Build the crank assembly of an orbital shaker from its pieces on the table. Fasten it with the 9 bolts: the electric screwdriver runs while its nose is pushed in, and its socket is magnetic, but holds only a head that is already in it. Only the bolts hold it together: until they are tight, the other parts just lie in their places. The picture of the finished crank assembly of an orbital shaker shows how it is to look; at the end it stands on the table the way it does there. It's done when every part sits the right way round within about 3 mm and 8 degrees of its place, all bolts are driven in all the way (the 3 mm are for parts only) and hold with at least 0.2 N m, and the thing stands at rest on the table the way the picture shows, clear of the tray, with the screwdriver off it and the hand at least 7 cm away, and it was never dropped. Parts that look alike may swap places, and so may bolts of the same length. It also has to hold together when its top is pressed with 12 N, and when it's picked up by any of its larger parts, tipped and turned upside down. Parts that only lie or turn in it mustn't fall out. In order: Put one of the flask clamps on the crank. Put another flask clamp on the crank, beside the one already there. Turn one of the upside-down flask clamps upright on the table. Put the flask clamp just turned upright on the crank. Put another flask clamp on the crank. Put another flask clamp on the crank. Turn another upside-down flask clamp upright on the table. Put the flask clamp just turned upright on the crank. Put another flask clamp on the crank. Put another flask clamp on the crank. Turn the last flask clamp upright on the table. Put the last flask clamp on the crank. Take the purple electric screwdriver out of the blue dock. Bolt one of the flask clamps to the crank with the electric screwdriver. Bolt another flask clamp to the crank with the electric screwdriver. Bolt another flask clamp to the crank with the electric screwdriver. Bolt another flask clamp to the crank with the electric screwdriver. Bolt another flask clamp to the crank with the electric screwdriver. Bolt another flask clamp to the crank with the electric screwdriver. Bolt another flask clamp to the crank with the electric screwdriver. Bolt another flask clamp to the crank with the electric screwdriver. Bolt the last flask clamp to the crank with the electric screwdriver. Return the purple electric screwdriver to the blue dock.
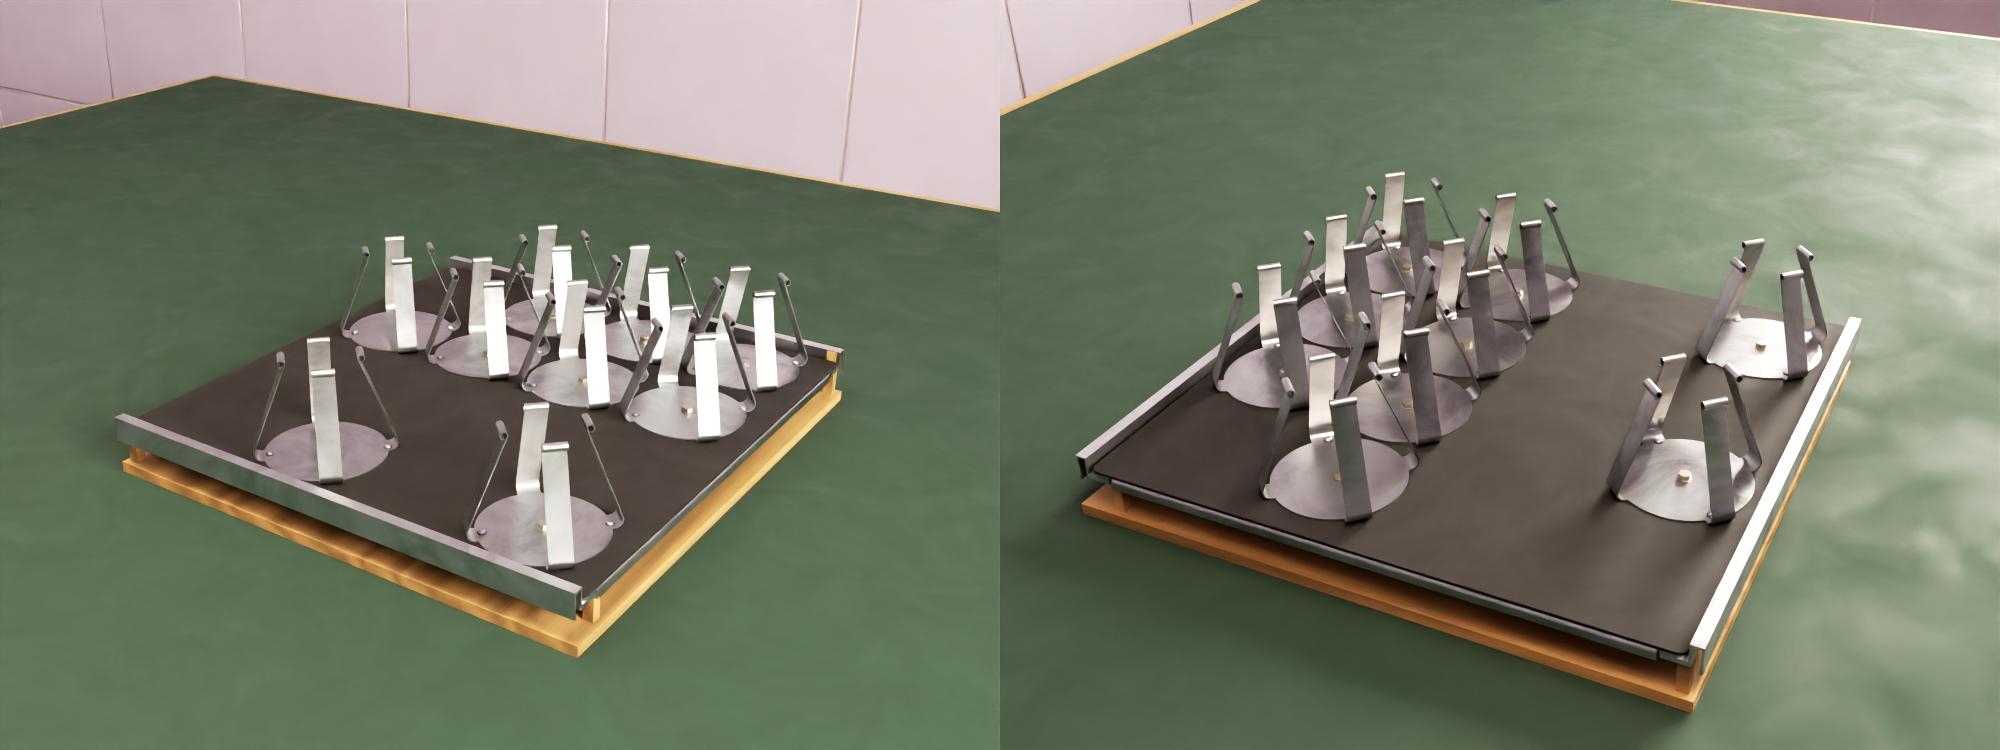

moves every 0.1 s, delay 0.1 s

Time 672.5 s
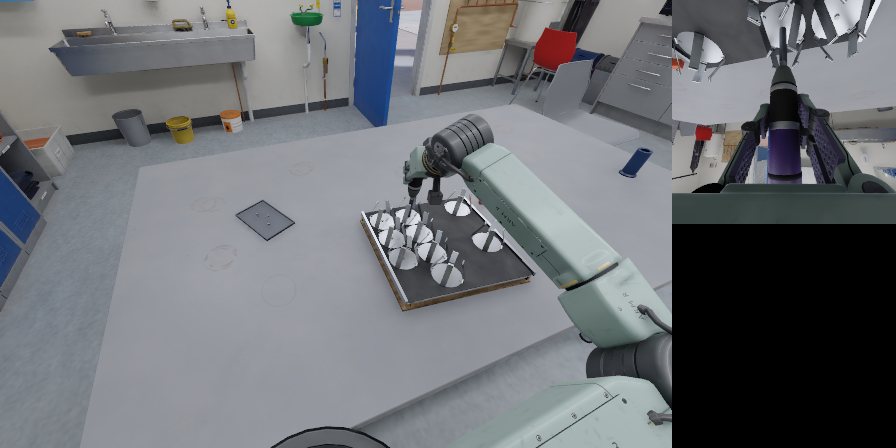C542 R548596401499569572400499500032e583581278

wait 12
R500503501
R500499501
R500493500
R500486500
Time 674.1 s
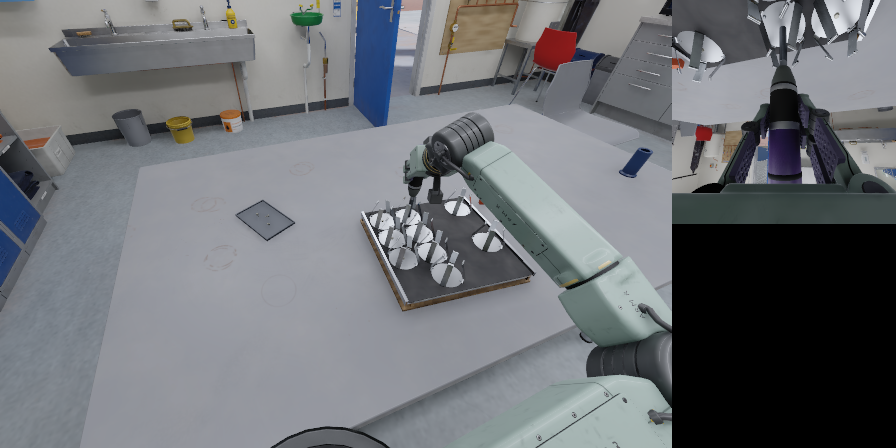C542 R548595401499569572400499500032e583581278

R500481499
R500485499
R500493500
R500497500
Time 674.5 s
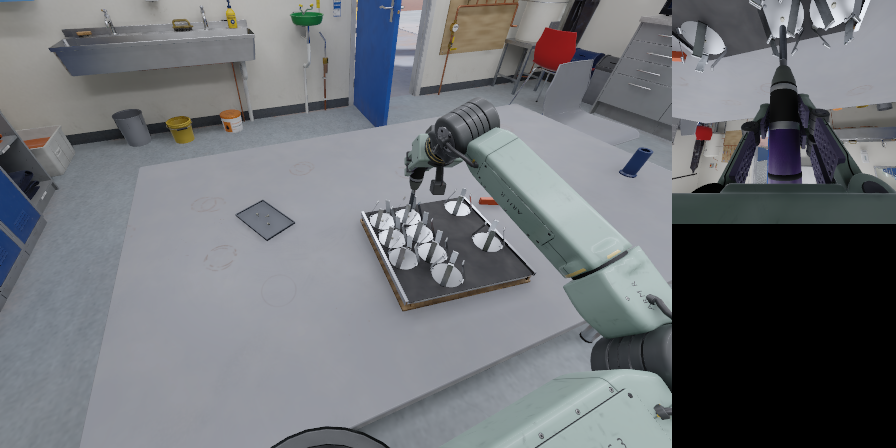C542 R548590401499569572400498500032e583577279

hold
hold
hold
hold
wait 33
